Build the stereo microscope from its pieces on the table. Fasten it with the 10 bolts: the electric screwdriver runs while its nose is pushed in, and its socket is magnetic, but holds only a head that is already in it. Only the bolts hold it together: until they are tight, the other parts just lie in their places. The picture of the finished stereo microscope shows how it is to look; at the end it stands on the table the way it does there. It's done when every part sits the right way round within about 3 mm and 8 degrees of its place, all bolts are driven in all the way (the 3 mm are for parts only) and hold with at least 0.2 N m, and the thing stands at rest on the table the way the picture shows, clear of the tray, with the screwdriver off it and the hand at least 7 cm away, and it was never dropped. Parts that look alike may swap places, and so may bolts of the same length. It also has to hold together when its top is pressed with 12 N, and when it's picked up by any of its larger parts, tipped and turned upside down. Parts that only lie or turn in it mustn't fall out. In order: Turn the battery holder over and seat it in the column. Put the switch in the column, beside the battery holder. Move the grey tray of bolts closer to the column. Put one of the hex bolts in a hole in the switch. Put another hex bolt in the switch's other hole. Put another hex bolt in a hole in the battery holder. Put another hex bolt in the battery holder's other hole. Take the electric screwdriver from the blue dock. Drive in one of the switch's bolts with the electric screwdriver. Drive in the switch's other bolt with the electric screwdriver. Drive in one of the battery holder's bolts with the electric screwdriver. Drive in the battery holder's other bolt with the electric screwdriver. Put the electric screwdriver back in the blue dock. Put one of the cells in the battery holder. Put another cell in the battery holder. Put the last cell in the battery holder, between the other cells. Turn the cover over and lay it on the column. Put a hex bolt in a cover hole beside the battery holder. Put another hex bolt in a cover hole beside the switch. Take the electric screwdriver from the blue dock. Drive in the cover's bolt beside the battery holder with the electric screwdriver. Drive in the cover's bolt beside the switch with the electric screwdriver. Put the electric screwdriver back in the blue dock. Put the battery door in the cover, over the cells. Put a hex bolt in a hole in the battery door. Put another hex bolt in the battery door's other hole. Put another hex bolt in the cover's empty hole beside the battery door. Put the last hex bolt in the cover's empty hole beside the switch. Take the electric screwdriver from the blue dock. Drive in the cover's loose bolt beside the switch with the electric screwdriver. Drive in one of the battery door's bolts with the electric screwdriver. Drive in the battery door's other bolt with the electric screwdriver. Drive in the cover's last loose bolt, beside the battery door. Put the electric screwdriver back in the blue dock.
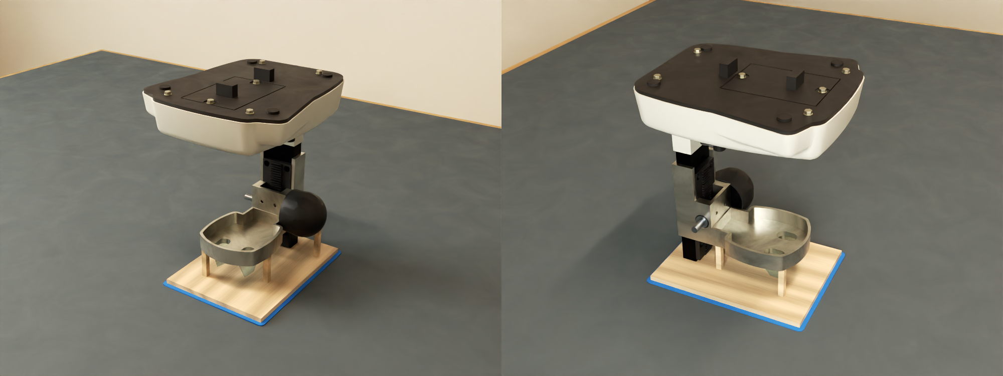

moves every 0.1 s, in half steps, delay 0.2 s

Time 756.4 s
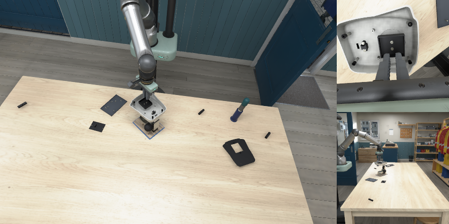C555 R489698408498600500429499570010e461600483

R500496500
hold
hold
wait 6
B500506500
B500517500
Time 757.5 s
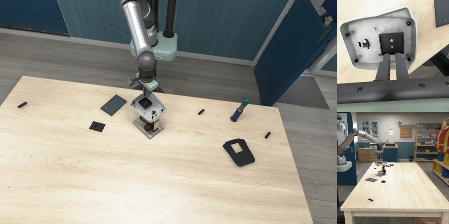C555 R489695407498600500428499570010e461599484

B501530500
B501541500
B500550500
B501557500
B501561500
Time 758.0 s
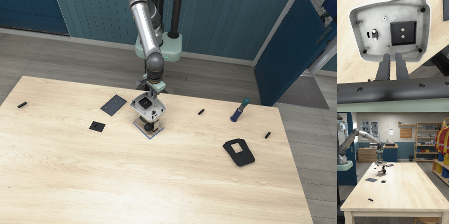C555 R503695406498600500429499570010e479599483

B501562500
B501561500
B501557500
B501550500
B500541500
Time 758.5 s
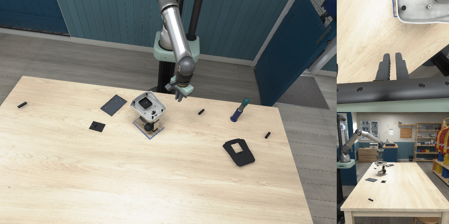C555 R537695404498600500429499570010e513599480

B500529500
B501517500
hold
hold
hold
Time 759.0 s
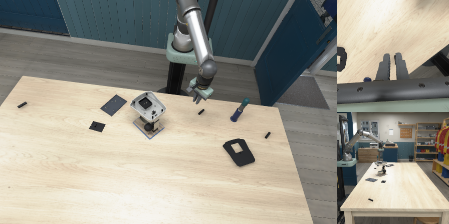C555 R555695402498600500428499570010e527599479

hold
hold
hold
hold
hold
hold
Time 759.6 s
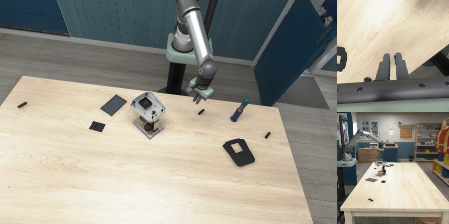C555 R554695402498600500428499570010e526599479

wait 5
R503500501500498500500
R505500501500496500500
R525500506500488500500
R549500513500476500540
R574500519499462498540
R590500523499452498532
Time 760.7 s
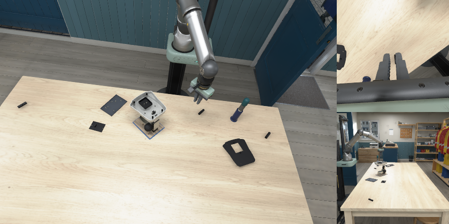C555 R557695403498600500425499567010e527599479

R599500525500446500500
R602500527500446500500
R602500527499446498500
R602500527499446498500
R601502526499448498500
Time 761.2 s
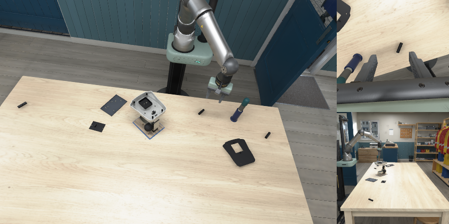C555 R584695410499600499403499522060e536600476

R599504525499448498500
R600502527499446498500
R600502527500446500500
R597500526500448500500
R589500521499454498500
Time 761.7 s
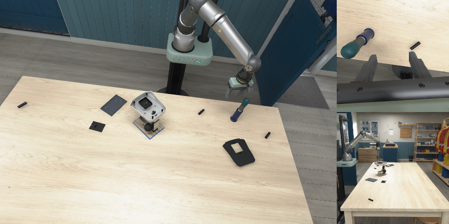C555 R610696417501600498403500476060e545604471

R566500517499466498500
R539500511500478500500
R519500505500490500500
R508500502
hold
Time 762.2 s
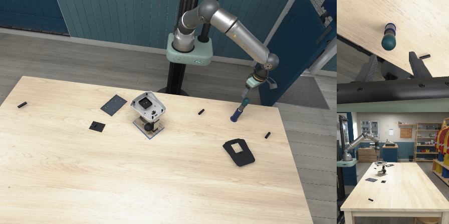C555 R631696422501600499419500441060e556610467

hold
hold
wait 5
R500500500500498500500
hold
hold
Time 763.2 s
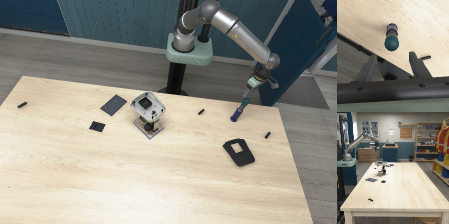C555 R631696423501600499419500441060e556610467

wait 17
R502504499
R504514495
R508526490500500500488
R509542488
R508556490
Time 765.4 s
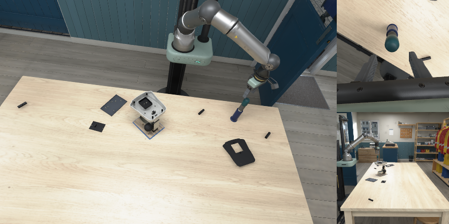C555 R632697422501600499420500440060e557611466

R504566495
R503570498
R500564500500500500500
R500556500
R500540500
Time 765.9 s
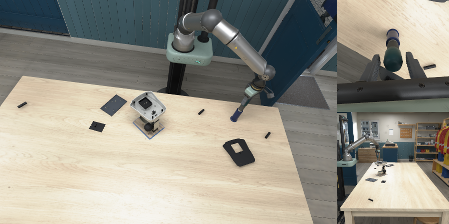C555 R633713420501600499420500440048e561618461

R500528500
R500514500
R500506500
R500502500
R500502500500500500460
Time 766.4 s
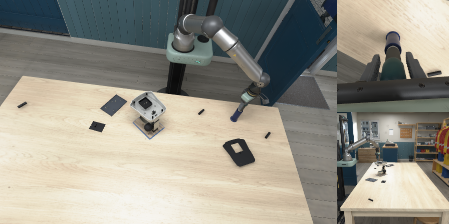C555 R633723420501600499420500440048e562623458

R500500500500500500460
R500500500500500500460
R500500500500500500490
R500500500500500500490
R500500500500500500490
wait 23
R500498500
R500490500
R500476500e495480496
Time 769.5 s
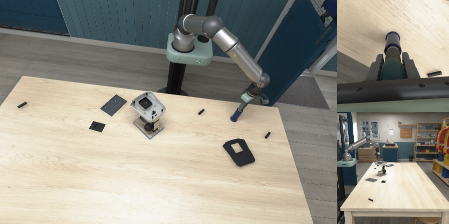C555 R633723420501600499420500440034e562623458

R500462500e495464496
R500460500e499460498
R501472502
R501486502
hold
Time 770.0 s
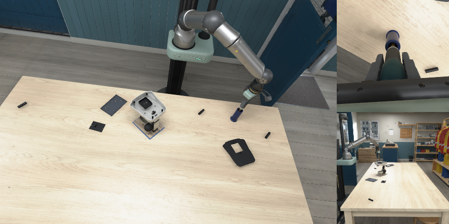C555 R633716420501600499420500440034e562616458

hold
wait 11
R500496500
R500490500
R500474500
R499454498
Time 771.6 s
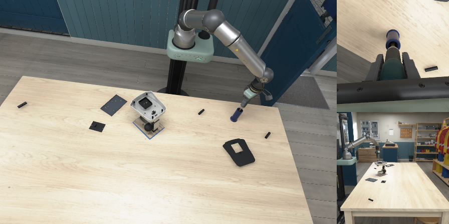C555 R634714420501600499420500440034e561616459

R499440498
R498434501
R499434503
R501438502
R502452499
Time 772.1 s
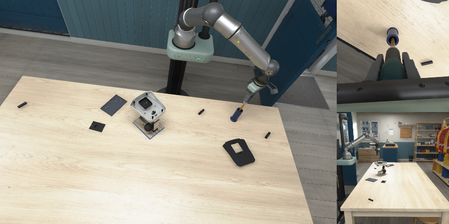C555 R633701420501600499420500440034e560610462

R500472500
R500486500
R497488499500502500500
R486478497500508500500
R471462494500514500500
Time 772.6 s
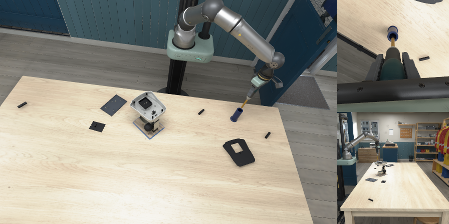C555 R633691420501600499419500441034e559606465

R448450491500520500500
R429448486500526500500
R414452484500528500500
R405458482500528500500
R403464481500530500500
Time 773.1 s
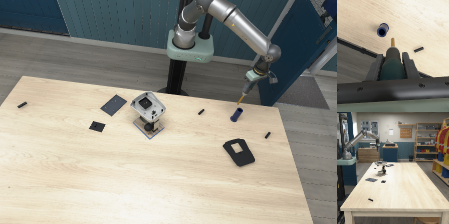C555 R620681417501600498410500456034e551599469

R403468481503528501500
R404472480501528502500
R403478481500528500500
R401478482500528500500
R399478479500528500500
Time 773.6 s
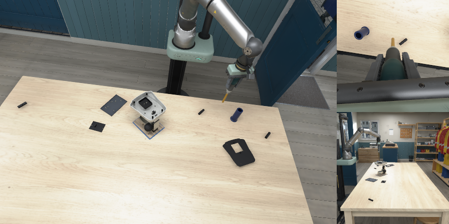C555 R593672412501600498402500482034e537590478

R402482479500528500500
R399482479501528502500
R397484480501528502500
R397486480500530500500
R400486480500530500500
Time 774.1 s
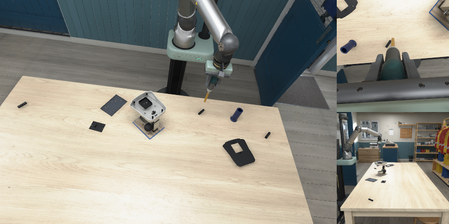C555 R565667406500600499400500509034e527587485

R403488481500528500500
R402492479500528500500
R399494479501528502500e465512500
R399498479501528502500
R398500481498528501500
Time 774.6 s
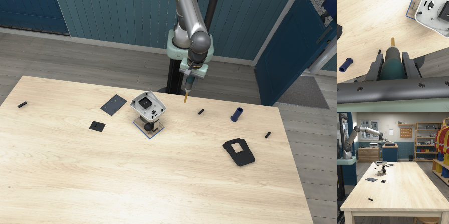C555 R537664401500600499407501537034e519587488

R400506480498528501500
R403512481500528500500
R411524483500528500500
R425536487501524502500
R448540491501518502500
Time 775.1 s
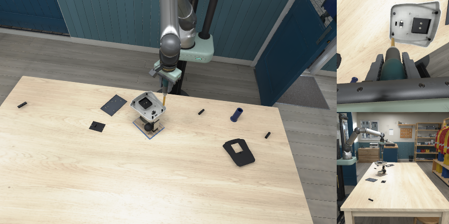C555 R507668395500600499422501562034e508594484

R473538493498512501500
R487526498498506501500
R496516500
R500508500
hold
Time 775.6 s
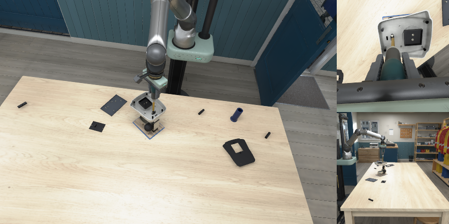C555 R499677393499600499429500570034e505598482

hold
hold
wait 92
R498500497
R497500495
R496504493
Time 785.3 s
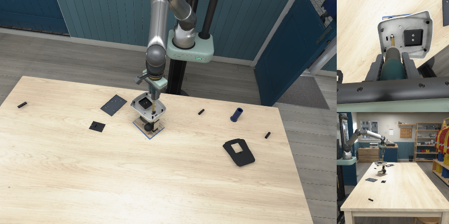C555 R499677394499600499428500570034e505598482

R496504493
R497504495
R499502498
hold
hold
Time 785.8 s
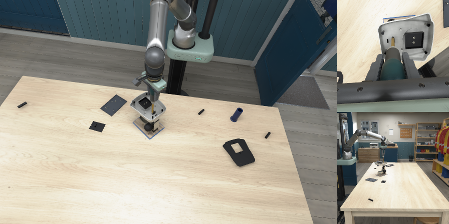C555 R498678392499600499428500570034e505600480

hold
hold
hold
hold
hold
hold
hold
hold
hold
hold
hold
hold
hold
hold
hold
hold
hold
hold
hold
hold
hold
R501500502
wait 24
R502502499
R502508499e497512499
R500510500
